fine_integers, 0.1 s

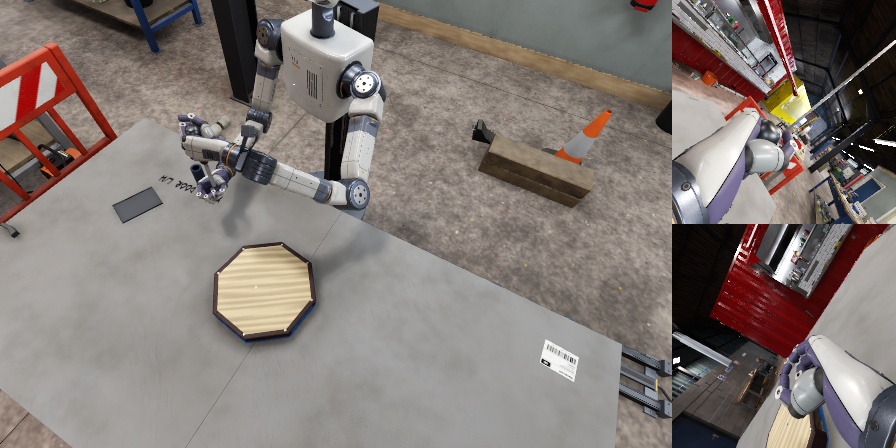R 615 86 183, 33 93 20, 94 -34 2, 0, tips 18 41 106, 19 54 107, 6 45 63, -10 43 56, -22 42 51. L 591 50 455, -27 -96 8, -96 26 -15, 0, tips 36 -63 103, 20 -36 70, 5 -34 70, -9 -30 65, -22 -29 64. Base. Camera 856 764 1048, -42 -34 -84, -68 73 5
61455,8639,18253,-12749,-9257,-15805,0,1792,4092,10579,1909,5362,10728,636,4489,6258,-1040,4308,5581,-2181,4172,5104,59076,5026,45458,8745,-13470,11489,0,3560,-6321,10256,1978,-3597,6979,533,-3445,6972,-887,-3044,6512,-2157,-2914,6367,0,0,0

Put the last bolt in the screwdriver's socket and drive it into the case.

61390,8666,18285,-12738,-9252,-15798,0,1870,4398,10437,1994,4960,10432,634,4466,6328,-1063,4273,5574,-2137,4169,5110,58548,2376,45544,8486,-13656,11160,0,3445,-6573,10135,1978,-4397,5579,464,-4633,5953,-993,-4135,5402,-2220,-4026,4675,7,-8,1
